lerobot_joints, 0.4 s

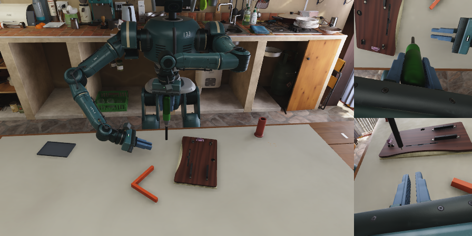R joints 49 53 -87 84 -29 47 -110, 421 -137 825, 1 91 -41, 100 -1 1, 12. L joints 91 6 -86 91 -90 94 73, 407 -54 1019, 0 0 -100, -21 -98 0, 32. Torso joints 426. Base. Camera 1277 -112 1543, -83 10 -55, 10 99 2
{"right_j1.pos": 49.5, "right_j2.pos": 53.0, "right_j3.pos": -86.6, "right_j4.pos": 84.3, "right_j5.pos": -29.1, "right_j6.pos": 46.7, "right_j7.pos": -110.2, "right_grip.pos": 11, "left_j1.pos": 90.5, "left_j2.pos": 6.2, "left_j3.pos": -86.0, "left_j4.pos": 91.1, "left_j5.pos": -89.5, "left_j6.pos": 93.8, "left_j7.pos": 72.6, "left_grip.pos": 29, "t1.pos": 426.4, "forward.pos": 0.0, "left.pos": 0.0, "turn_left.pos": 0.0}

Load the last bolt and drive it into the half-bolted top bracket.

{"right_j1.pos": 60.4, "right_j2.pos": 44.4, "right_j3.pos": -97.9, "right_j4.pos": 90.2, "right_j5.pos": -43.2, "right_j6.pos": 31.9, "right_j7.pos": -89.5, "right_grip.pos": 11, "left_j1.pos": 89.2, "left_j2.pos": 23.7, "left_j3.pos": -85.8, "left_j4.pos": 109.7, "left_j5.pos": -89.2, "left_j6.pos": 94.0, "left_j7.pos": 73.7, "left_grip.pos": 0, "t1.pos": 426.6, "forward.pos": 0.0, "left.pos": 0.1, "turn_left.pos": 0.0}
